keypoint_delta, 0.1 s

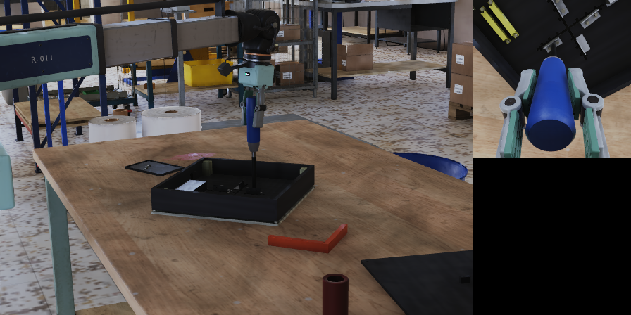R 28 380 1852, -10 99 -8, -61 0 79, 31. Base. Camera 583, -1 25 97, 100 2 0

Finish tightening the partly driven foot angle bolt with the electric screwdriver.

R508499497496500507507500492
